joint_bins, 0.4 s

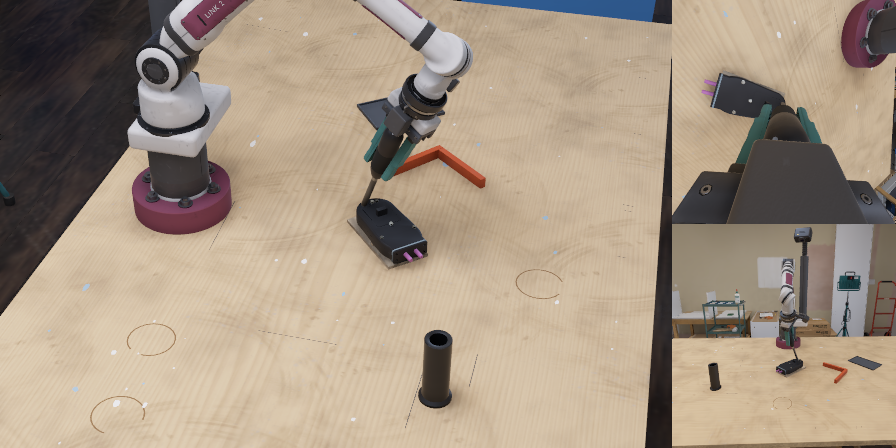R joints 4 39 85 -27 98 83, 356 -12 156, -43 9 -90, -79 46 42, 32. Camera 686 -1460 1160, -21 77 -60, 96 26 -1

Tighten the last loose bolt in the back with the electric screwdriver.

126 119 135 128 125 132 1
